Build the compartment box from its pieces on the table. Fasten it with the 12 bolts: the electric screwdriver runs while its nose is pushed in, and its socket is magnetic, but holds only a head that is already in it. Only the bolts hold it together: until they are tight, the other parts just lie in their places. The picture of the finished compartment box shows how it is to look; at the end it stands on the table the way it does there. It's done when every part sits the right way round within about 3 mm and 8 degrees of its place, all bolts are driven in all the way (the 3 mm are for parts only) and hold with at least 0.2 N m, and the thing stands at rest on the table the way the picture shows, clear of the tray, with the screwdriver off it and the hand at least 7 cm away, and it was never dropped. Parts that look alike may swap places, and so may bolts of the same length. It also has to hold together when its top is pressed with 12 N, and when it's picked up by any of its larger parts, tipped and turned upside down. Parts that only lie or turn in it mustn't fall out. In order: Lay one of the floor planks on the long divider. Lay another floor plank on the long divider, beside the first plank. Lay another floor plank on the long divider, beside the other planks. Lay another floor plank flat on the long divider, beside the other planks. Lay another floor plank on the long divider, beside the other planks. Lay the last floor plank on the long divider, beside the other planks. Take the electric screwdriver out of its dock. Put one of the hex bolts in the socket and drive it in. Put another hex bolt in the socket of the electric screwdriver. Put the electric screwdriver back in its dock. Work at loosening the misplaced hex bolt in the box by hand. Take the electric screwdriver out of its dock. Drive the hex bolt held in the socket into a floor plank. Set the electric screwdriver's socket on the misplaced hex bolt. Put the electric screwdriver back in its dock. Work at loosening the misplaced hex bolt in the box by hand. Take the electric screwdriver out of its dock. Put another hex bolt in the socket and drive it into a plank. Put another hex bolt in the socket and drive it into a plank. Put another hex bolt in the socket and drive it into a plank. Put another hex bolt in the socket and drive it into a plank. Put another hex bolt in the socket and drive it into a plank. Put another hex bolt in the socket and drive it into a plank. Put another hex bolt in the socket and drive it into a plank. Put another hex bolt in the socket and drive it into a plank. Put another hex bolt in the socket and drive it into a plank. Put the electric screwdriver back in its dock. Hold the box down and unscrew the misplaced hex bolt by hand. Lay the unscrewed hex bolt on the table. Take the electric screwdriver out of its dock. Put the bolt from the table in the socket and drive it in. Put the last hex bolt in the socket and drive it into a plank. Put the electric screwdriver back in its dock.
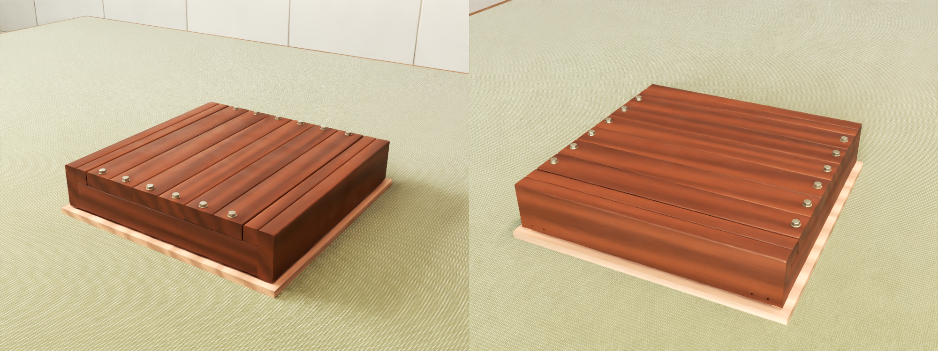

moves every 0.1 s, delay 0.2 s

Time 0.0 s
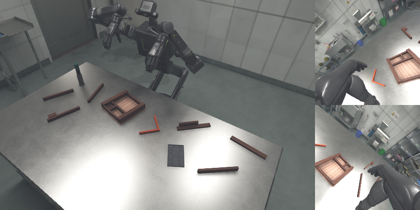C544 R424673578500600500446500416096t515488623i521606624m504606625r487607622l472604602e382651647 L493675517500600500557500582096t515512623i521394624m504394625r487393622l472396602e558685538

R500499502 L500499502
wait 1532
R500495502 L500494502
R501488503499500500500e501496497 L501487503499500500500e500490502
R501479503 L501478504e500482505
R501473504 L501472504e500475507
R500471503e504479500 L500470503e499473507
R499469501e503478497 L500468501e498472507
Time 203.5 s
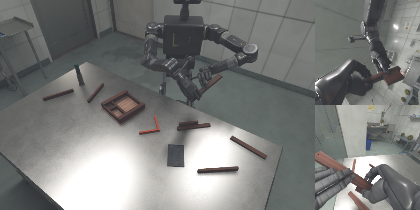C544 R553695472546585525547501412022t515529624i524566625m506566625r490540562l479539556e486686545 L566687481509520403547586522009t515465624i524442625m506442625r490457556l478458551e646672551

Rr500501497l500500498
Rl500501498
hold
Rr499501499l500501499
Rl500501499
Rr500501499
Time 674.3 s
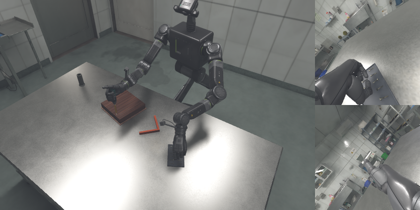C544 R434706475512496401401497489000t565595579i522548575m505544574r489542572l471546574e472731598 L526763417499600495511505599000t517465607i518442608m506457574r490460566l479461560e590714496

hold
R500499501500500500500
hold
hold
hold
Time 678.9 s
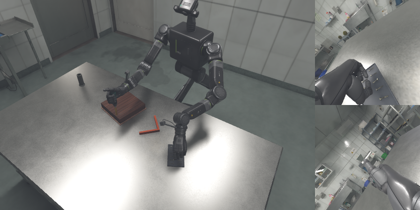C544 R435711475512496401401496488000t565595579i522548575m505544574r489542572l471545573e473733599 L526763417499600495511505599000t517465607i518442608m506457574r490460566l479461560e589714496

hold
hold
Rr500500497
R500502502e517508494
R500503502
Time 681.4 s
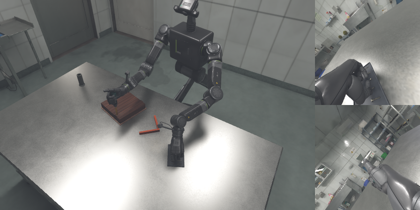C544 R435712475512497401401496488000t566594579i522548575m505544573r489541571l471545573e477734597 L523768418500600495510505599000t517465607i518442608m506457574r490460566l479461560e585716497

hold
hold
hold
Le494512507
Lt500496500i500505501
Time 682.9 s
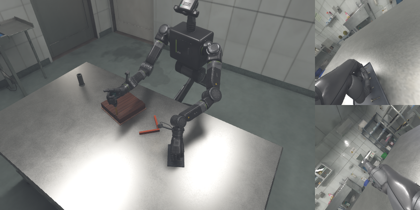C544 R435712475512497401401495488000t566594579i522548575m505543573r489541571l471545573e477734597 L523768418500600495510505599000t518461606i519448608m506457573r490460565l479461559e583719499

Lt500495498m500500497r500500497
L500497501t500496498i501505497m500500497r500500497l500500498
L500494501m500500497r500500497l500500498
L499491501i501504497m500500497l500500498
L499489500t501497498m500500497r499499498l500499498
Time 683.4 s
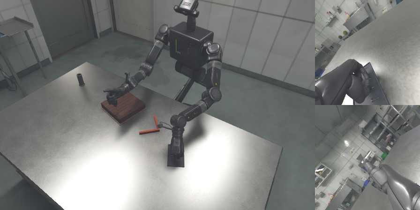C544 R435712475512497401401495488000t566594579i522548575m505543573r489541571l471545573e477734597 L523768418500600495510505599000t518460606i519448608m506457568r491460560l479460554e583719499

hold
L500496501i501504498m500499498r500499499
Lt500497499r500498499l500499499
Ll500499500
hold
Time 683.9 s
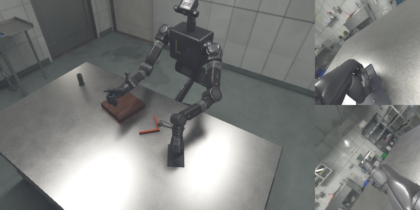C544 R435712475512497401401495488000t566594579i522548575m505543573r489541571l471545573e477734597 L523765418500600495510505599000t518461606i519448608m506456564r490459557l479459552e584718498

Li500503498m500500501
Lt500496498i500504497
hold
Li501504498
hold
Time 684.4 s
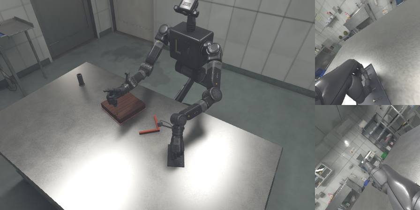C544 R435712475512497401401495488000t566594579i522548575m505543573r489541571l471545573e477734597 L523765418500600495510505599000t517461606i519448608m506456564r490458557l478458552e584718498

hold
Rm500501496
Lt501496498
hold
hold
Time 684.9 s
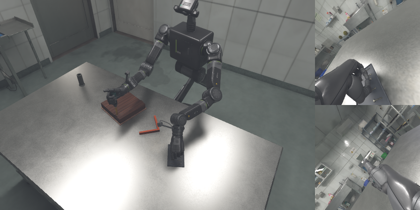C544 R435712475512497401401495488000t566594579i522548575m505543573r489541571l471545573e477734597 L523765418500600495510505599000t517461606i519448608m506456564r490458557l478458552e584718498

hold
hold
hold
hold
hold
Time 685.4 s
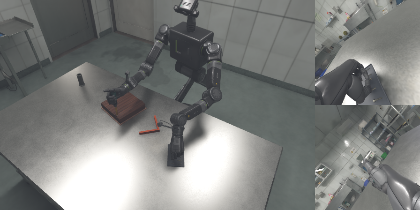C544 R435712475512497401401495488000t567594579i522548575m505543573r489541571l471545573e477734597 L523765418500600495510505599000t517461606i519448608m506456564r490458557l478458552e584718498

hold
hold
hold
hold
hold
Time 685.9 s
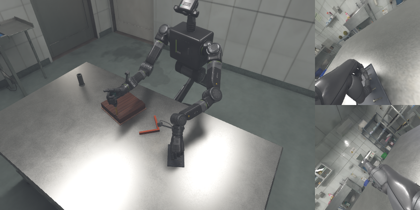C544 R435712475512497401401495488000t567594579i522548575m505543573r489541571l471545573e477734597 L523765418500600495510505599000t517461606i519448608m506456564r490458557l478458552e584718498

hold
hold
hold
Rm500501496 Lt501496499
hold
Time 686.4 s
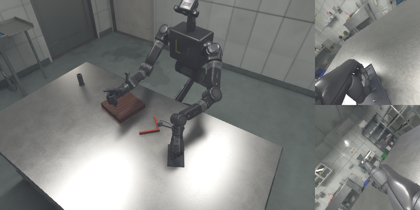C544 R435712475512497401401495488000t567594579i522548575m505543573r489541571l471545573e477734597 L523765418500600495510505599000t517461606i519448608m506456564r490458557l478458552e584718498

hold
R499504503 Li501504497
R499500503e502503501 Lt501497498
R499496504
R498491504e495498502 Li500504497
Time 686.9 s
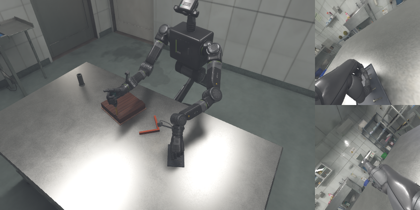C544 R435712475512497401401495488000t567594579i522548575m505543573r489540571l471545573e477734597 L523765418500600495510505599000t518460607i519448608m506456564r490458557l478458552e584718498

R499489503e494495501
R500485503
R502483503
R502486503499500500500
R501489502
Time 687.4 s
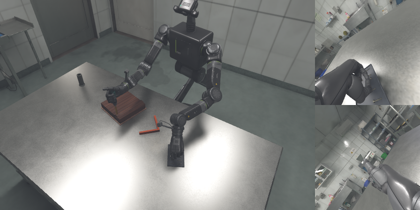C544 R434709476511496401401496489000t566594579i522548575m505543573r489541571l471545573e473733598 L522765418500600495510505599000t518461606i519448608m506456564r490458557l478458552e584718498

hold
hold
hold
hold
hold
hold
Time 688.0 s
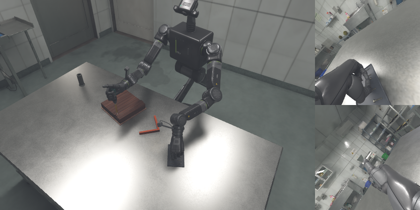C544 R435705476511495401401496489000t566594579i522548575m505543573r489541571l471545573e473732598 L523765418500600495510505599000t518461606i519448608m506456564r490458557l478458552e584718498

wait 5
Lt500497498
hold
hold
R499498501501500500500
R497498500
R496499498502500500500
R496500497
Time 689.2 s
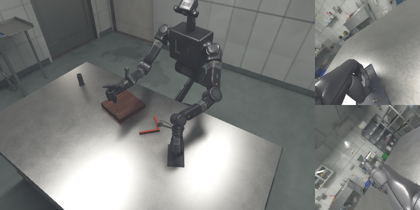C544 R435705476511496401401496489000t566594579i522548575m505543573r489541571l471545573e473732598 L523765418500600495510505599000t518461606i519448608m506456564r490458557l478458552e584718498

R496500497502500499500e495492497
R496500498
R496501499502500500500
R498502500
R499501501
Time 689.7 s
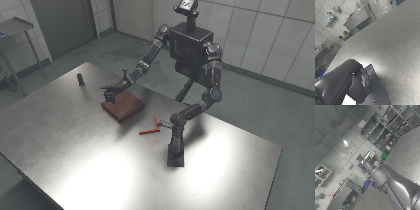C544 R432706474511498401401498489000t566594579i522548575m505543573r489541571l471545573e471729597 L523765418500600495510505599000t518461606i519448608m506456564r490458557l478458552e584718498

R500502502
hold
hold
hold
hold
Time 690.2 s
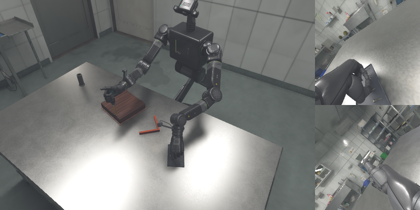C544 R432707474512499401401497489000t566594579i522548575m505543573r489541571l471545573e471729597 L523765418500600495510505599000t518461606i519448608m506456564r490458557l478458552e584718498

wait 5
R500499501 Lt499496499
hold
hold
Lt500497498
hold
hold
hold
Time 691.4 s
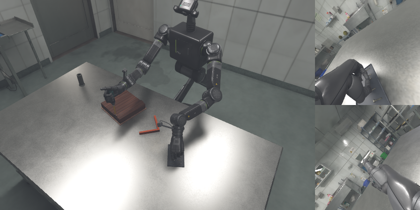C544 R432707473512498401401497489000t566594579i522548575m505543573r489541571l471545573e471729596 L523765418500600495510505599000t517460607i519448608m506455564r490458557l478458552e584718498

hold
R501498501
hold
R501498501
hold
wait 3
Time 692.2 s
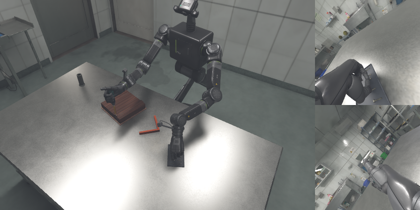C544 R432707473512498401401497489000t566594579i522548575m505543573r489541571l471545573e471729596 L523765418500600495510505599000t517461606i519448608m506455564r490458557l478458552e584718498

hold
hold
R501500501
R501502501
R500503502
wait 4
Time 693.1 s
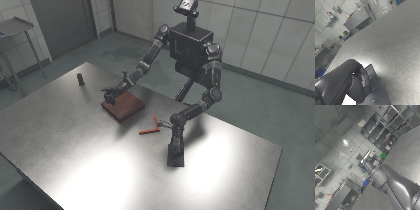C544 R432708473512498401401497489000t566594579i522548575m505543573r489541571l471545573e472730596 L523765418500600495510505599000t517461606i519448608m506455564r490458557l478458552e584718498

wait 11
R501499501e499498499
R501501501e497498500
R501502502
Re496498501
R501500502
hold
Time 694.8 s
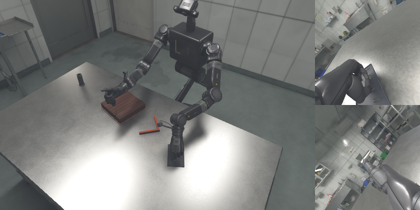C544 R433710473512498401401497488000t566594579i522548575m505543573r489541571l471545573e471730597 L523765418500600495510505599000t517461606i519448608m506455564r490458557l478458552e584718498

hold
R501499502
hold
R501499503
R501499502
R501500502
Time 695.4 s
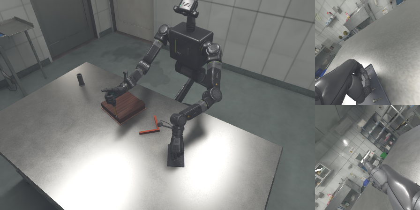C544 R433710473512498401401497488000t566594579i522548575m505543573r489541571l471545573e471730597 L523765418500600495510505599000t517461606i519448608m506455564r490458557l478458552e584718498

R501500501
R500500501
R500500501
R500500502
R500500502
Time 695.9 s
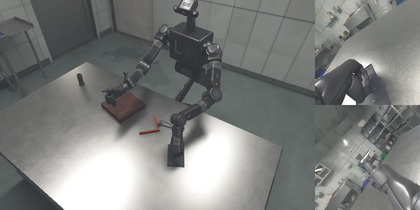C544 R433711473512498401401497488000t566594579i522548575m505543573r489541571l471545573e472730597 L523765418500600495510505599000t517461606i519448608m506455564r490458557l478458552e584718498

hold
L500498501
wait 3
R500500502
hold
R500502501
R500503501
R500504501
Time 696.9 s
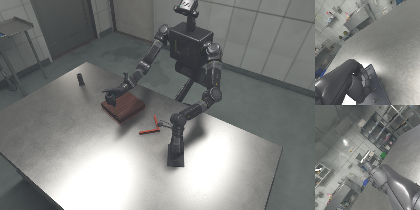C544 R433711473512499401401497488000t566594579i522548575m505543573r489541571l471545573e472730597 L523765418500600495510505599000t517461606i519448608m506455564r490458557l478458552e584718498

R499504501
hold
hold
hold
hold
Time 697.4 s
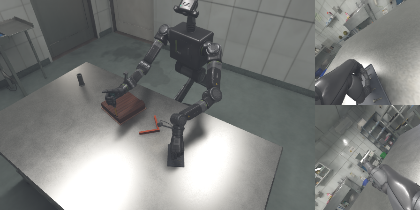C544 R433712473512499401401497488000t566594579i522548575m505543573r489540571l471545573e472730597 L523765418500600495510505599000t517461606i519448608m506455564r490458557l478458552e584718498

Re515507495
R499503503m500501496
R500505502
hold
hold
